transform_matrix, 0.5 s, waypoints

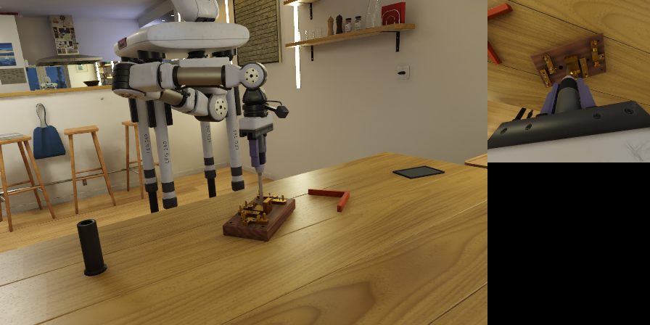R 649 -65 173, 0 0 -100, 51 -86 0, 31. Base. Camera 1426 -564 399, -84 49 -24, 52 85 -7
matrix: 0.862 0.508 -0.005 0.649 0.508 -0.862 -0.002 -0.065 -0.005 -0.001 -1.000 0.173; gripper: 0.031
base: 0.000 0.000 0.000

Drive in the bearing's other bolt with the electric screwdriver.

matrix: 0.861 0.508 -0.006 0.649 0.508 -0.861 -0.002 -0.065 -0.006 -0.001 -1.000 0.168; gripper: 0.000
